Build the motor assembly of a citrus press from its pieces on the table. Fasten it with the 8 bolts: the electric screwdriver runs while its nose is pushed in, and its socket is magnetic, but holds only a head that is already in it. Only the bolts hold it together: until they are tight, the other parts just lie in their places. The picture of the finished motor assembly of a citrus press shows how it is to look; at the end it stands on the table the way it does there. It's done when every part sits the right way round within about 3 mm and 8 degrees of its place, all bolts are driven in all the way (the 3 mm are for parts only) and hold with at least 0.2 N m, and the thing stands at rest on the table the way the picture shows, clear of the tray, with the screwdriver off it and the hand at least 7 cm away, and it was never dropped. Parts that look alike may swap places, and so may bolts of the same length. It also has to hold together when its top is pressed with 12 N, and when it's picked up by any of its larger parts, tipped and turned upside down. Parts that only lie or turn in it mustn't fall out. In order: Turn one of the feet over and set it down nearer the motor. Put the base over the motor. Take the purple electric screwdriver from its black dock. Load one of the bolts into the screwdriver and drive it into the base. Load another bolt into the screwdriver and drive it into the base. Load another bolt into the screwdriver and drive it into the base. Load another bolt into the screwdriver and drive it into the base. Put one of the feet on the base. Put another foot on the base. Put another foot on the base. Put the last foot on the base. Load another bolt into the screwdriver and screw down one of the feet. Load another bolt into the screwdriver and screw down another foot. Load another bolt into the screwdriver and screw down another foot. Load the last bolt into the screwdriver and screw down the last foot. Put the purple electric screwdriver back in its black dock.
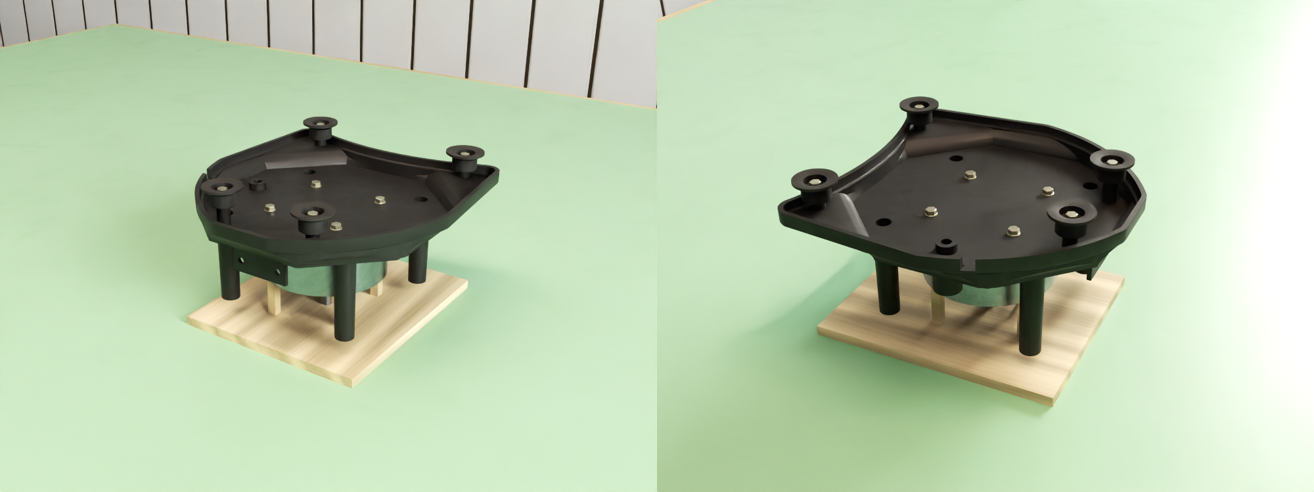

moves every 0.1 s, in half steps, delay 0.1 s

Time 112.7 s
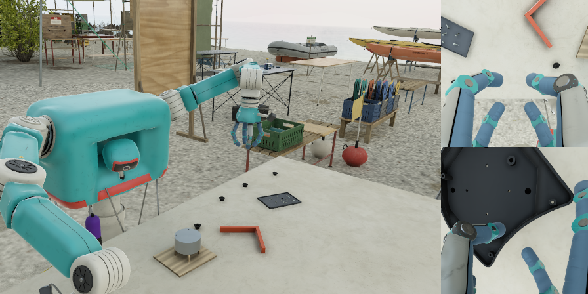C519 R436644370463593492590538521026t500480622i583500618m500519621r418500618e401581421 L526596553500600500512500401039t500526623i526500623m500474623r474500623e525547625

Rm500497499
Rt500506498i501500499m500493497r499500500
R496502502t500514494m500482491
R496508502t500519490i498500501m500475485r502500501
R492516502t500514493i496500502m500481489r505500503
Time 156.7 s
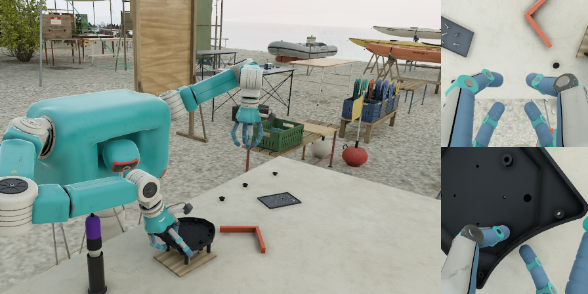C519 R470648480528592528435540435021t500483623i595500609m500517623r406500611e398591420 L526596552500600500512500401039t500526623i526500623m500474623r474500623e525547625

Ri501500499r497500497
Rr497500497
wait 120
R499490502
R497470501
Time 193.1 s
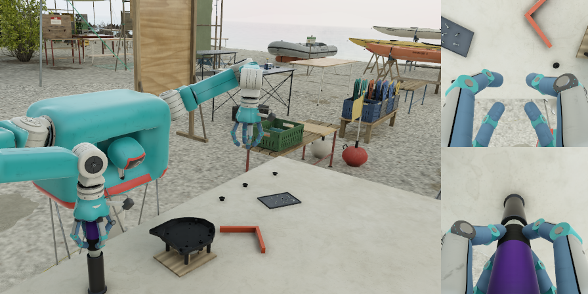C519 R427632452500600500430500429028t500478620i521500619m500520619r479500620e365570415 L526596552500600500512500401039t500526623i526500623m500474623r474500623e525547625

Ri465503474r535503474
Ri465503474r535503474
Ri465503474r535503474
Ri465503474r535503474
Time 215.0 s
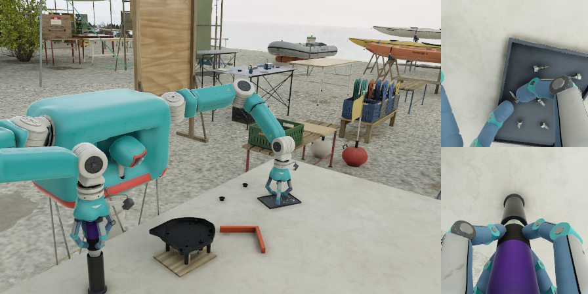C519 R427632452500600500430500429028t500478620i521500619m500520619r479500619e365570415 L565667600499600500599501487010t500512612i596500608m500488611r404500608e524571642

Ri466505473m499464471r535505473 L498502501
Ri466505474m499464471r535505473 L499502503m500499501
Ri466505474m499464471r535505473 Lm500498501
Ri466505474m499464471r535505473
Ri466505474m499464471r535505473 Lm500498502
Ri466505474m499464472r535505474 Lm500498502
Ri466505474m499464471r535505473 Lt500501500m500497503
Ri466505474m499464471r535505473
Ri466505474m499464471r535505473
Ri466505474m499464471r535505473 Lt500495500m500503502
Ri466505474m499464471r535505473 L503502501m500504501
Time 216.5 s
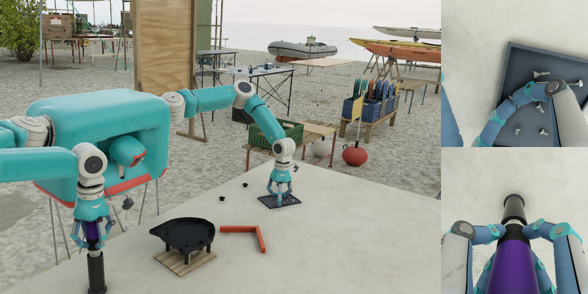C519 R427632452500600500430500429028t500478620i521500619m500520619r479500619e365570415 L567668599499600500599501487000t500505611i596500608m500494611r404500608e525572641

Ri466505474m499464471r535505473 L503502501t500499498i499500501m500504497r503500503
Ri466505474m499464471r535505473 Li497500503r505500504
Ri466506474m499464471r535505473 Lt500497499i496500504m500505498r505500504
Ri466506474m499464471r535506473 Li495500504m500504498r505500504
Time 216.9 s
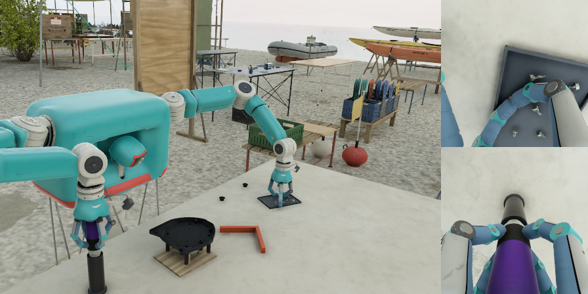C519 R427632452500600500430500429028t500478620i521500619m500520619r479500619e365570415 L567668599499600499599500487000t500505610i594500610m500494610r405500610e525572641

Ri466506474m499464471r535506473 Li495500504r505500504
Ri466506474m499464471r535506473 L499500503i495500504
Ri466506474m499464471r535506473 L499494503i494500504r505500504
Ri466506474m499464471r535506473 L497484503e498486501
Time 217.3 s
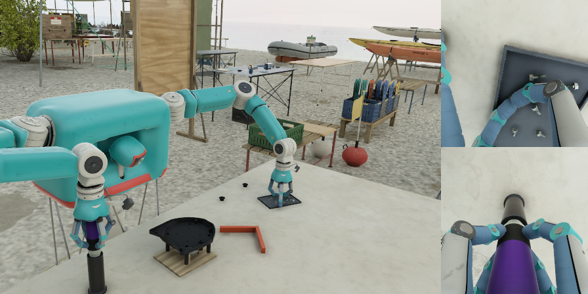C519 R427632452500600500430500429028t500478620i521500619m500520619r479500619e365570415 L567667599499600499599500487000t500505611i589500614m500494611r406500611e525572641

Ri466506474m499464471r535506473 L497474503t500498498i495500503m500505497r505500504
Ri466506474m499464471r535506473 L498468501i495500503r505500504
Ri466506474m499464471r535506473 L500474500r506500504
Ri466506474m499464471r535506473 L500484500i497500502r506500504
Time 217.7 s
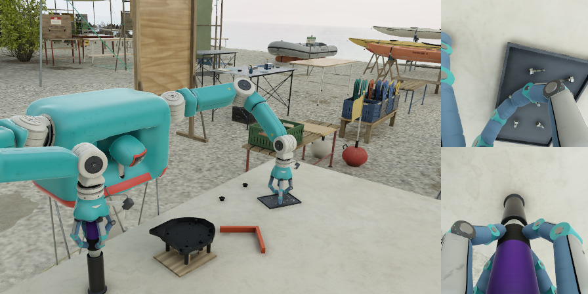C519 R427632452500600500430500429028t500478620i521500619m500520619r479500619e365570415 L567663600499600500599501487000t500505611i583500618m500494611r412500615e524569642

Ri466506474m499464471r535506473 L500492500m500504497
Ri466506474m499464471r535506473 Lr504500502
Ri466506474m499464471r535506473
Ri466506474m499464471r535506473 Lr502500501
Ri466506474m499464471r535506473
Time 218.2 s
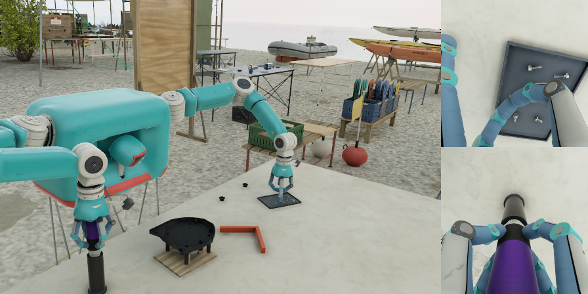C519 R427632452500600500430500429028t500478620i521500619m500520619r479500619e365570415 L567662600499600500599501487000t500505611i581500619m500494611r419500619e524569642

Ri466506474m499464471r535506473
Ri466506474m499464471r535506473
Ri466506474m499464471r535506473
Ri466506474m499464471r535506473
Ri466506474m499464471r535506473
Ri466506474m499464471r535506473
Ri466506474m499464471r535506473
Ri466506474m499464471r535506473
Ri466506474m499464471r535506473
Ri466506474m499464471r535506473
Ri466506474m499464471r535506473
Ri466506474m499464471r535506473
Ri466506474m499464471r535506473
Ri466506474m499464471r535506473
Ri466506474m499464471r535506473
Ri466506474m499464471r535506473
Ri466506474m499464471r535506473
Ri466506474m499464471r535506473
Ri466506474m499464471r535506473
Ri466506474m499464471r535506473
Ri466506474m499464471r535506473
Ri466506474m499464471r535506473
Ri466506474m499464471r535506473
Ri466506474m499464471r535506473
Ri466506474m499464471r535506473
Ri466506474m499464471r535506473
Ri466506474m499464471r535506473
Ri466506474m499464471r535506473
Ri466506474m499464471r535506473
Ri466506474m499464471r535506473
Ri466506474m499464471r535506473
Ri466506474m499464471r535506473
Ri466506474m499464471r535506473
R498490501i466506474m499464471r535506473 L497490497498502501500
R496476501i466506474m499464471r535506473 L491478492495504504500
R496450501i466506474m499464471r536506473 L484460482490506507500
R498420501i466506474m499464471r536506473 L474442470481510512500
R500402500i466506474m499464471r536506473 L458444454475516514500
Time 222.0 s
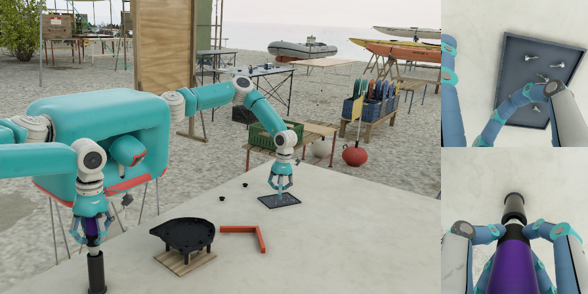C519 R427625452499600500430500428028t500478620i521500619m500520619r479500620e364565416 L565657596495600494598504483000t500505611i581500619m500494611r419500619e522566644

R500396500502502499500i466506474m499464471r535506473 L446460441473516513500
R510400505508516500500i466506474m499464471r535506473 L439476433471516513500
R526408511516536499500i466506474m499464471r535506473 L436482430470514511500
R541428518527552500500i466506474m499464471r535506473 L436484430470514511500
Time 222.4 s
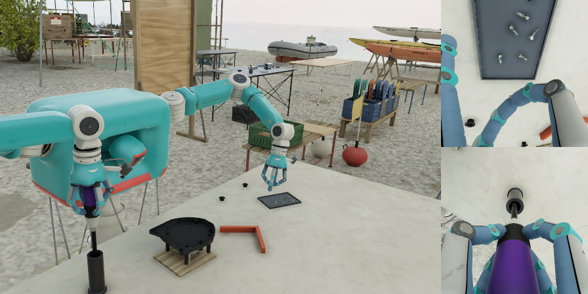C519 R428605453500600504424503435028t500478620i521500619m500520619r479500620e365558418 L553649583484596475595508470000t500505611i581500619m500494611r419500619e520565646

R551454522534566500500i466506474m499464471r535506473 L438484429470514511500
R555468523536572501500i466506474m499464471r535506473 L436484428472514511500
R556470524537574505500i466506474m499464471r535506473e520496502 L436484428472514511500
R556470526540572508500i466506474m499464471r535506473 L436482430470514511500e512508484
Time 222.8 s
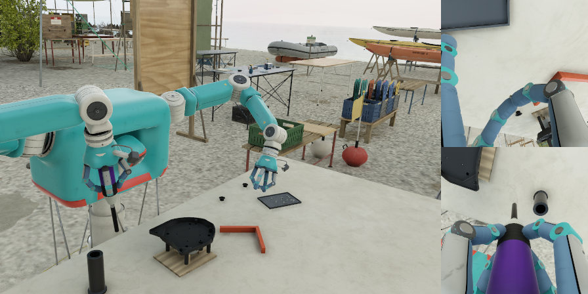C519 R441595458508595530402512487028t500478620i521500619m500520619r479500620e370557418 L537646565472585456590508457000t500505611i581500619m500494611r419500619e521567645

R557468528542570514500i466506474m499464471r535506473 L438482429470516511500
R554468525543566518500i466506474m499464471r535506473 L440482429470516511500
R551470524543562518500i466506474m499464471r535506473 L436490430471514513500
R541472518534550515500i466506474m499464471r535506473 L437486432472512511500
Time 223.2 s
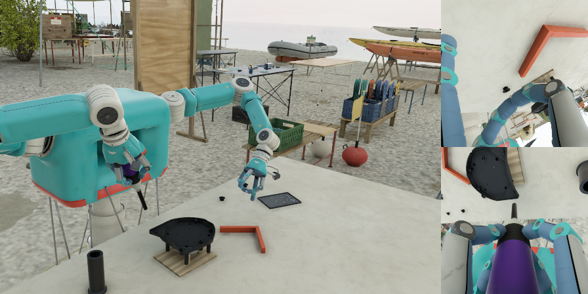C519 R454589464518583552408496538028t500478620i521500619m500520619r479500620e375557418 L524643549459571443584505446000t500505611i581500619m500494611r419500619e525571641

R528480514523534512500i466506474m499464471r535506473 L440484435474512510500
R513488508513520507500i466506474m499464471r535506473 L450486447478512509500
Ri466506474m499464471r535506473 L468492464483508505500
Ri466506474m499464472r535506474 L481494481490504503500
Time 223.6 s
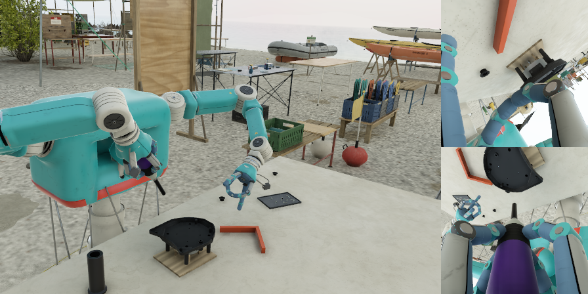C519 R458587466523578558416486552028t500478620i521500619m500520619r479500620e377557418 L514640537450558436579501439000t500505611i581500619m500494611r419500619e528577636

Ri466506474m499464472r535506474
R498494501i466506474m499464471r535506473
Ri466506474m499464471r535506473
Ri466506474m499464471r535506473
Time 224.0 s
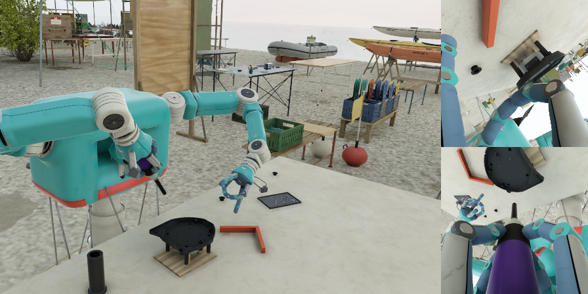C519 R458587466523578558416486552028t500478620i521500619m500520619r479500620e377557418 L513640536449557435579500439000t500505611i581500619m500494610r419500619e528578635

Ri466506474m499464472r535506474
Ri466506474m499464472r535506474
Ri466506474m499464471r535506473
Ri466506474m499464471r535506473 Lt500497498
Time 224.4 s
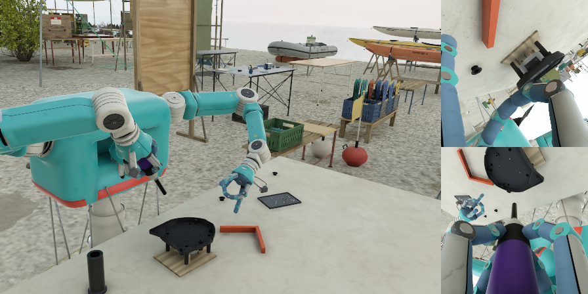C519 R458586466523578558416486552028t500478620i521500619m500520619r479500620e377557418 L513640536449557435579500439000t500505611i581500619m500495610r419500619e528578635

Ri466506474m499464471r535506473
Ri466506474m499464472r535506474
Ri466506474m499464472r535506474
Ri466506474m499464472r535506474
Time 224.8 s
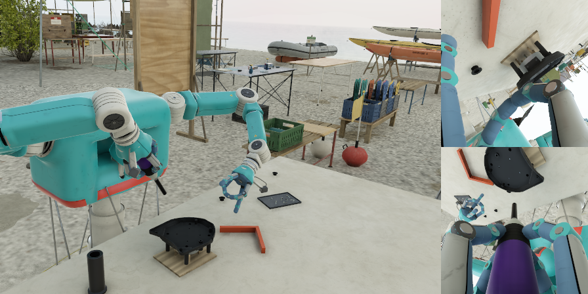C519 R458586466523578558416486552028t500478620i521500619m500520619r479500620e377557418 L513640536449557435579500439000t500505611i581500619m500495610r419500619e528578635

Ri466506474m499464471r535506473
Ri466506474m499464471r535506473
Ri466506474m499464472r535506474
Ri466506474m499464472r535506474
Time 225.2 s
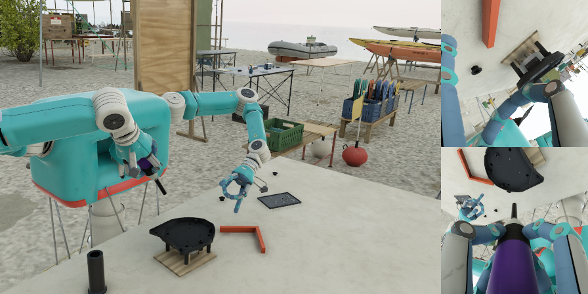C519 R458587466523578558416486552028t500478620i521500619m500520619r479500620e377557418 L513640536449557435579500439000t500505611i581500619m500495610r419500619e528578635

Ri466506474m499464472r535506474
Ri466506474m499464471r535506473
Ri466506474m499464471r535506473 Lm500503498
Ri466506474m499464472r535506474
Ri466506474m499464472r535506474
Ri466506474m499464472r535506474
Ri466506474m499464472r535506474
Ri466506474m499464472r535506474
Ri466506474m499464472r535506474
Ri466506474m499464472r535506474
Ri466506474m499464472r535506474
Ri466506474m499464472r535506474
Ri466506474m499464472r535506474
Ri466506474m499464472r535506474
Ri466506474m499464472r535506474
Ri466506474m499464472r535506474
Ri466506474m499464472r535506474
Ri466506474m499464472r535506474
Ri466506474m499464472r535506474
Ri466506474m499464472r535506474
Ri466506474m499464472r535506474 Lm500503499
Ri466506474m499464472r535506474
Ri466506474m499464472r535506474
Ri466506474m499464472r535506474
Ri466506474m499464472r535506474 Lt500496497
Ri466506474m499464472r535506474
Ri466506474m499464472r535506474
Ri466506474m499464472r535506474
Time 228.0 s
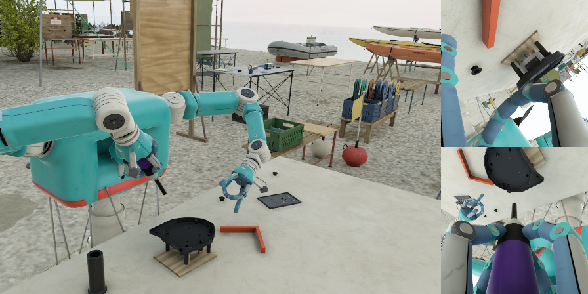C519 R458587466523578558416486552028t500478620i521500619m500520619r479500620e377557418 L513640536449557435579500439000t500505611i581500619m500495611r419500619e528578635

Ri466506474m499464472r535506474
Ri466506474m499464472r535506474
Ri466506474m499464472r535506474
Ri466506474m499464472r535506474
Ri466506474m499464472r535506474
Ri466506474m499464472r535506474
Ri466506474m499464472r535506474
Ri466506474m499464472r535506474
Ri466506474m499464472r535506474
Ri466506474m499464472r535506474
Ri466506474m499464472r535506474
Ri466506474m499464472r535506474
Ri466506474m499464472r535506474
Ri466506474m499464472r535506474
Ri466506474m499464472r535506474
Ri466506474m499464472r535506474
Ri466506474m499464472r535506474
Ri466506474m499464472r535506474
Ri466506474m499464472r535506474
Ri466506474m499464472r535506474
R505498509i466506474m499464472r535506474
R516502518i466506474m499464472r535506474
R534512534i466506474m499464472r535506474
R551520549i466506474m499464472r535506474
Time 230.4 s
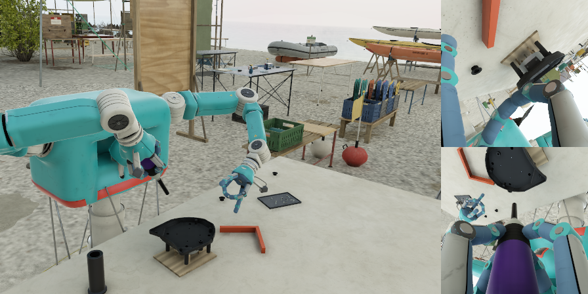C519 R462588470523578558416486552028t500478620i521500619m500520619r479500620e381558418 L513640536450557435579500439000t500505611i581500619m500495611r419500619e528578635

R563526562i466506474m499464472r535506474
R570528568i466506474m499464472r535506474
R571530568501500497500i466506474m499464472r535506474
R571532566i466506474m499464472r535506474
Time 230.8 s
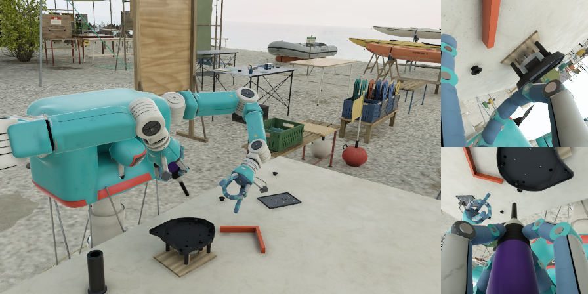C519 R479597486523578558415486552028t500478620i521500619m500519619r479500620e399560422 L513640536450557435579500439000t500505611i581500619m500495611r419500619e528578635

R571534566i466506474m499464472r535506474 Lt500496496
R571532568i466506474m499464472r535506474
R570528568i466506474m499464472r535506474
R565524566i466506474m499464472r535506474
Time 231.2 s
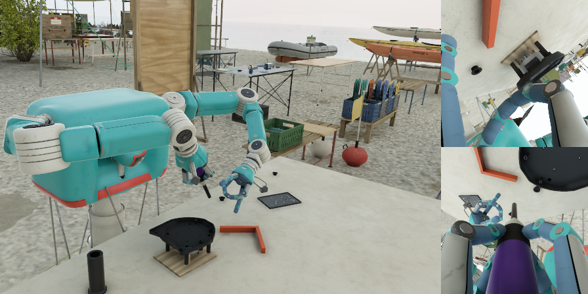C519 R494604500523578558415486552028t500478620i521500619m500519619r479500620e417564431 L513640536450557435579500439000t500505611i581500619m500495611r419500619e528578635

R555510560i466506474m499464472r535506474
R542494554i466506474m499464472r535506474
R527486540i466506474m499464472r535506474
R516484524i466506474m499464472r535506474
